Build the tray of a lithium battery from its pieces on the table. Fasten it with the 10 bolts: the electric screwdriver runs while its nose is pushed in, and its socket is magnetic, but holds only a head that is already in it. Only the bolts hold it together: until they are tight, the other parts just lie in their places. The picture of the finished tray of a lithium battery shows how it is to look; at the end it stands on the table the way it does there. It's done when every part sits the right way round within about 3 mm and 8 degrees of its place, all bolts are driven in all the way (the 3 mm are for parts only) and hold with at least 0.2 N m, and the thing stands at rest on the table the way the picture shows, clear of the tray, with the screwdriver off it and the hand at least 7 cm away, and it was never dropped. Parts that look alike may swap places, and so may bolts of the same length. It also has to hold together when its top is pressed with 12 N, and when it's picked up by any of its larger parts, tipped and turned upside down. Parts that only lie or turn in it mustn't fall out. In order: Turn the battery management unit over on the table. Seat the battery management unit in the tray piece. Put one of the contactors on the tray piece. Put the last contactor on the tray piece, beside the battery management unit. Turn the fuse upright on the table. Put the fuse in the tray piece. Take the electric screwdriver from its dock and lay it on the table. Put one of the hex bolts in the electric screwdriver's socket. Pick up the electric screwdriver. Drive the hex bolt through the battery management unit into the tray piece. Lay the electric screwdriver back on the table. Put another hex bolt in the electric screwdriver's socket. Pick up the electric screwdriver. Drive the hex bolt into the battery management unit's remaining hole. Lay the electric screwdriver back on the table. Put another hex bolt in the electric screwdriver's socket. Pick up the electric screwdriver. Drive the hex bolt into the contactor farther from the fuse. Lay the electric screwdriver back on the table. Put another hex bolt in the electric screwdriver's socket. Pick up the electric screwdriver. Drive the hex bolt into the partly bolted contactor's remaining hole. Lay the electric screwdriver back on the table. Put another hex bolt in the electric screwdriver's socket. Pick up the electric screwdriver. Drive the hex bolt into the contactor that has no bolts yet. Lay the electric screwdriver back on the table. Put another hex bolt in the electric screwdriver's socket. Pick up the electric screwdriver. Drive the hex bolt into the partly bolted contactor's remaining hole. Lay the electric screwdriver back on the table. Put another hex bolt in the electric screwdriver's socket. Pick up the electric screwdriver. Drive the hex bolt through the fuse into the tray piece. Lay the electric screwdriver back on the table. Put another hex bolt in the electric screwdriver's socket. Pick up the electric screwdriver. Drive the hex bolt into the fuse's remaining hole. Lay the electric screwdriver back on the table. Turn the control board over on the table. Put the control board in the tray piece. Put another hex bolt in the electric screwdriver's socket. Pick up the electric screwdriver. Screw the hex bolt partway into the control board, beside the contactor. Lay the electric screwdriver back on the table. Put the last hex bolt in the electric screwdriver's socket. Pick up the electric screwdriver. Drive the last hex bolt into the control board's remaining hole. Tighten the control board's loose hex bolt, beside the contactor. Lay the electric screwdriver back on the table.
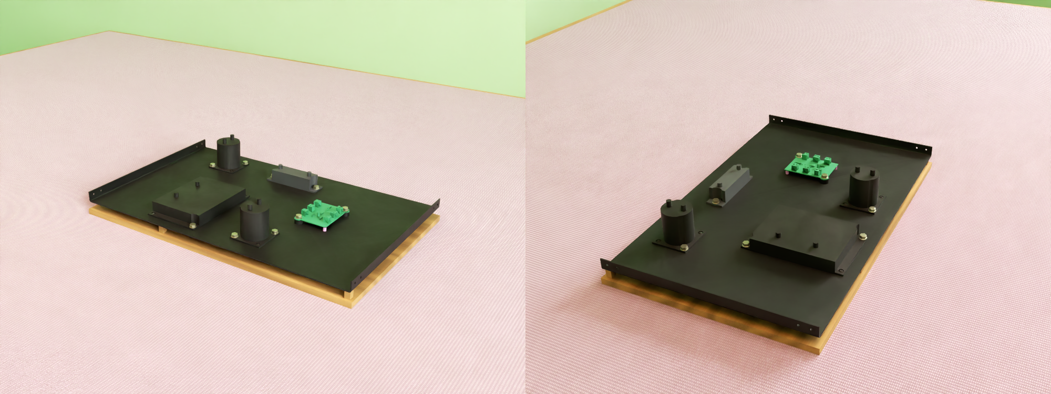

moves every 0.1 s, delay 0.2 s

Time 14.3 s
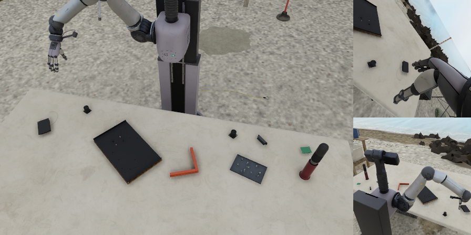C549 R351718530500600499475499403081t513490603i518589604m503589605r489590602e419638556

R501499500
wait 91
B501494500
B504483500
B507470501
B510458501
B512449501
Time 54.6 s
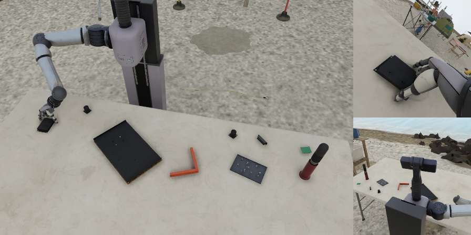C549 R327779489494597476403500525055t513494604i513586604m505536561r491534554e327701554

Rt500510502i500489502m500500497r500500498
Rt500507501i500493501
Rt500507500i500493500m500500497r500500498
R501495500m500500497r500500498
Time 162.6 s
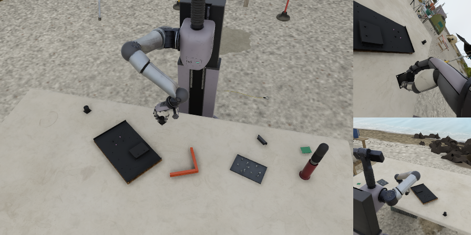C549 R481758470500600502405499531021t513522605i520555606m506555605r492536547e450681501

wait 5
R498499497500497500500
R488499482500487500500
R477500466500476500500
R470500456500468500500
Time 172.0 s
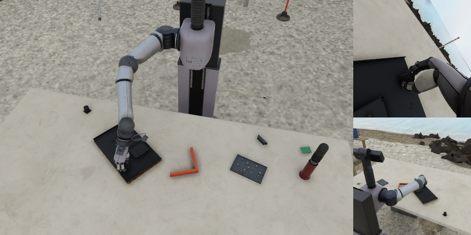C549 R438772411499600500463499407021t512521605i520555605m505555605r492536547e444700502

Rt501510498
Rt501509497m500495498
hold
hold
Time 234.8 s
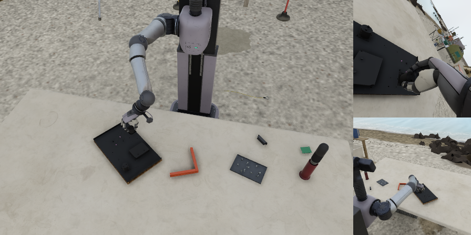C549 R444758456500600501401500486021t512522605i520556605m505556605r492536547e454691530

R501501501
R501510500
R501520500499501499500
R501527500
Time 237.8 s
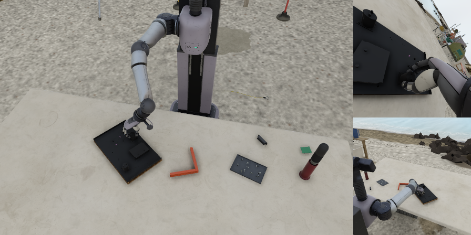C549 R444771455502600500401501487021t513522605i519556605m505555605r492536547e456699528

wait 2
R501499501
R502500501
R502501501
R502502501
R501503501
R501503501
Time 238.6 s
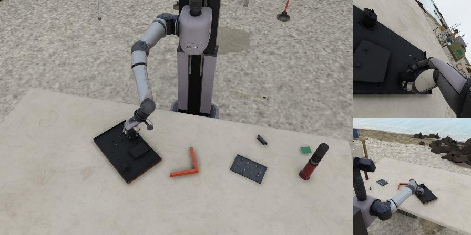C549 R444772456502600500401501487021t513522605i519556605m505555605r492536547e456699528

hold
R501498500
hold
hold
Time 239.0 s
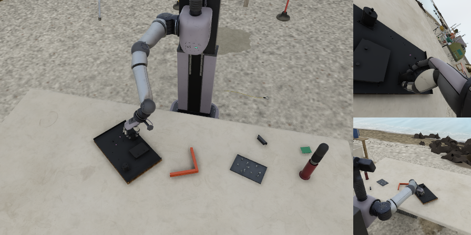C549 R444772456501600500401501487021t512522605i519556605m505556605r492536547e456699528

hold
hold
hold
hold
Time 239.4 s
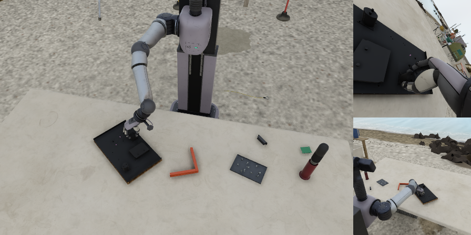C549 R444772456502600500401501487021t512522605i519556605m505556605r492536547e456699528

hold
R501500500
R501500500500498500500
R502501500500495500500
hold
R503500501500500500500
R503500502500505500500
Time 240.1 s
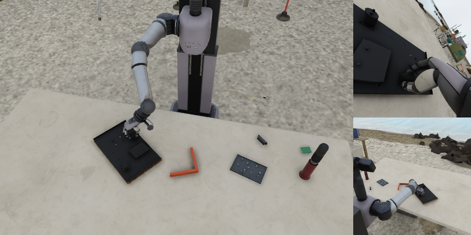C549 R444772456502600500401501484021t512522605i519556605m505556605r492536547e455699528

R503501502500507500500
R502501503500506500500
R502501503500501500500i499494498
R501500502500496500500
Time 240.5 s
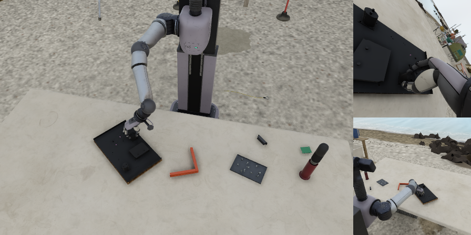C549 R444772456501600499401501489021t512522605i520556605m505556605r492536547e456699528

R501500502500493500500
R500500502500494500500
R500501501501499500500t500509498
R500501499501504500500
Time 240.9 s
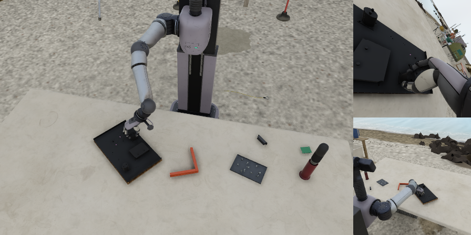C549 R444772456501600499401501485021t513522605i520556605m505556605r492536547e454698529

R500501499500508500500
R501501499
R501501499500501500500
R502500499500497500500
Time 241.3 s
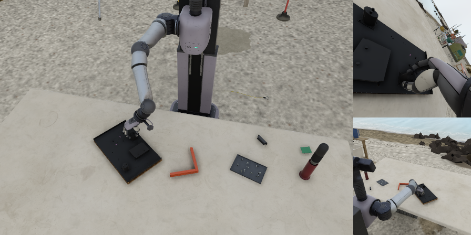C549 R444772456501600500401501488021t512522605i519556605m505556605r492536547e456699528

R502500500t502510498
R502500501500498500500
hold
hold
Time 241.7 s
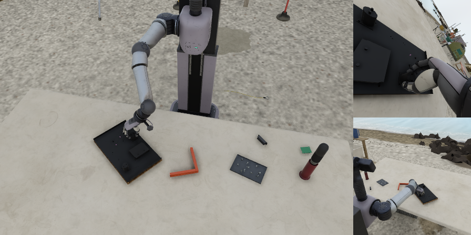C549 R444772456502600500401501488021t512522605i519556605m505556605r492536547e456699528

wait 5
R501500500
R500499500t501508498i500496499m500496499
Rt500503500i500499500m500499500
Rt500499500i500501500m500501500
Rt500498500i500502500m500502500
Rt500499500
hold
Rt500498500i500501500m500502500r500499503
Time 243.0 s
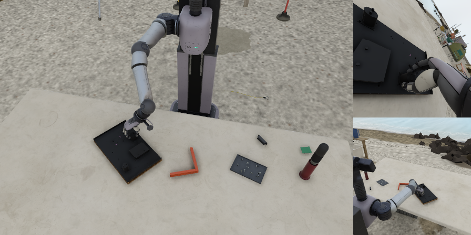C549 R444772456502600500401502487025t512520605i520557605m505557605r492536547e456699528

Rt501498500i500502501m500502500r500499504
Rm500502500r500499504
Ri500501500r500499505
Rt500498500i500503500m500503500r500499504
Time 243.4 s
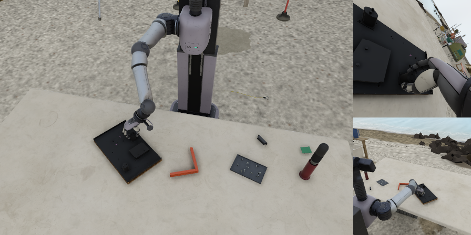C549 R444772456502600500401502487029t512518605i520560606m505560605r492535551e456699528

hold
Rr500500502
hold
hold
hold
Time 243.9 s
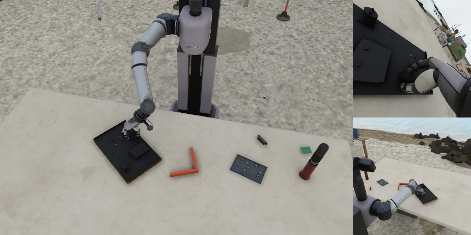C549 R444772456502600500401502487033t512517605i520562606m505563605r492534556e456699528

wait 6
R501492501
R501483501
R500471501t500493500i500506500m500506500
R499463501
R499467501
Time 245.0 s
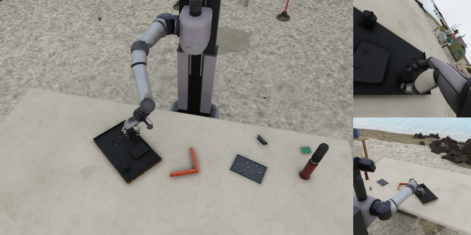C549 R444768456502600500401502487036t512515605i520563606m505564605r492534556e455697529

R500479500
hold
hold
hold
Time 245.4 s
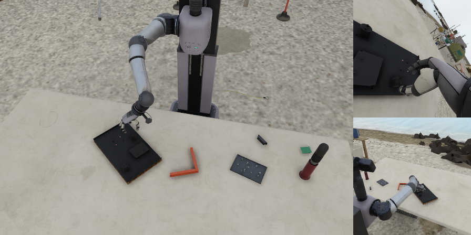C549 R444759456502600500401502487046t512510605i520568606m505568605r492534556e454692530

hold
hold
hold
hold
hold
hold
hold
hold
hold
R501499501
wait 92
R501496501
R501489501e500490500
R501481501e500482500
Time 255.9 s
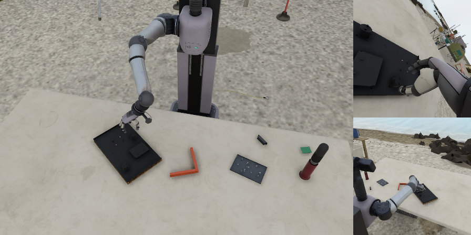C549 R444759455502600500401502487046t512510605i520568606m505568605r492534556e454692530

R501472501e500473500
R502467501e500468500
R501462500e500463500
R501459500e500460499
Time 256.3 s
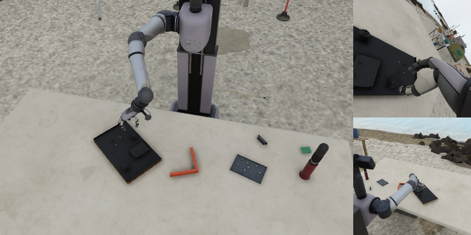C549 R444751456502600500401502487046t512510605i520568606m505568605r492534556e454684530

R501459500e499459499
R502461501e499460499
R502465501e498464499
R501471501e497470498
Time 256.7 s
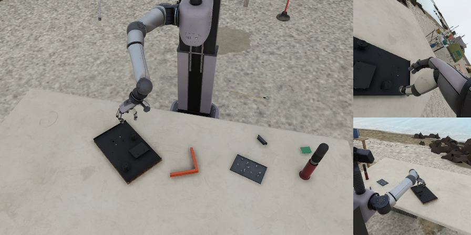C549 R443738455502600500401502487046t512510605i520568606m505568605r492534556e454671530

R501479500e497478498
R501488500
R501495501
hold
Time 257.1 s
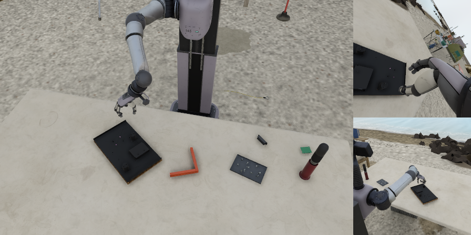C549 R444730455502600500401502487046t512510605i520568606m505568605r492534556e454663530

hold
hold
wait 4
B501504500
B503510500
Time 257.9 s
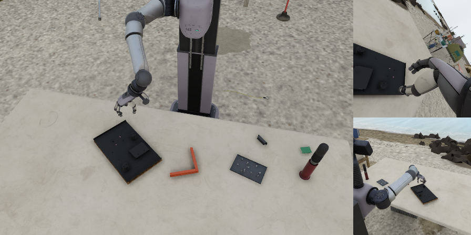C549 R444730456502600500401502487046t512510605i520568606m505568605r492534556e454662530

B505518500
B507525500
B509531500
B511537500
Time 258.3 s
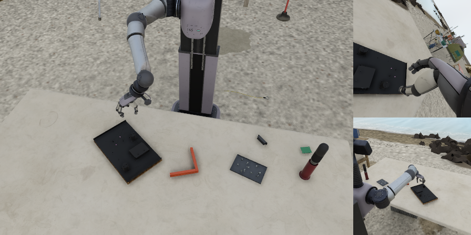C549 R448729453502600500401502487046t512510605i520568606m505568605r492534556e461662526

B513542500
B514548500
B515553500
B516557500
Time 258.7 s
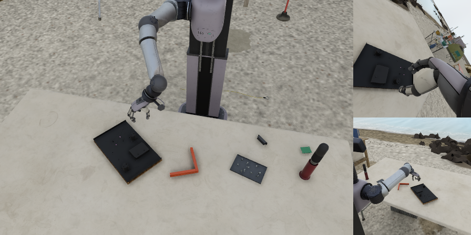C549 R464729444502600500401502487046t512510605i520568606m505568605r492534556e477662517

B517560500
B518563500
B519566500
B520567500
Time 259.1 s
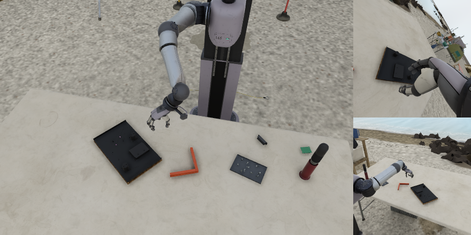C549 R487729431502600500401502487046t512510605i520568606m505568605r492534556e501662504

B520568500
B520568500
B520568500
B519567500
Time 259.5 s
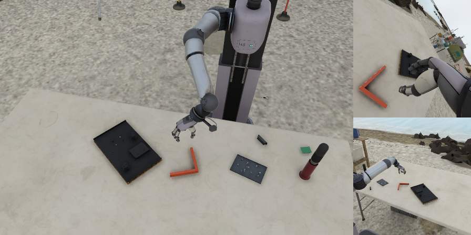C549 R514730416502600500401502487046t512510605i520568606m505568605r492534556e528662488

B519565500
B518561500
B517558500
B516555500
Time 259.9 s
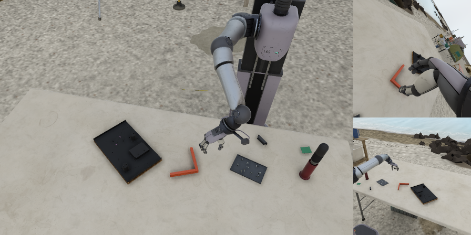C549 R541729401502600500401502487046t512510605i520568606m505568605r492534556e554662473

B514550500
B513545500
B511539500
B510533500
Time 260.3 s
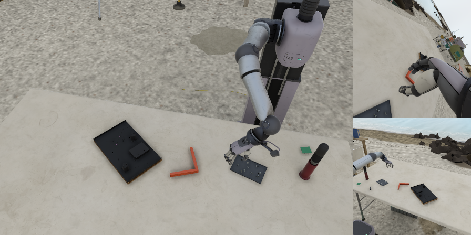C549 R562729389501600500401501487046t512510605i520568606m505568605r492534556e575662462

B508527500
B506521500
B504514500
B502507500
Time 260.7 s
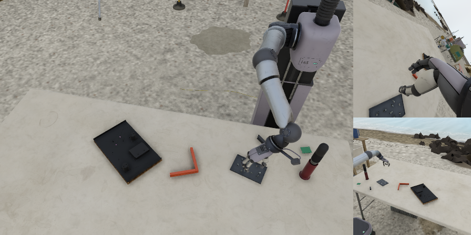C549 R575729381502600500401502487046t512510605i520568606m505568605r492534556e586662456

hold
hold
hold
hold
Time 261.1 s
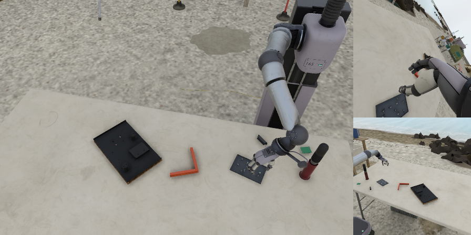C549 R577729380502600500401502487046t512510605i520568606m505568605r492534556e587662455

hold
hold
hold
hold
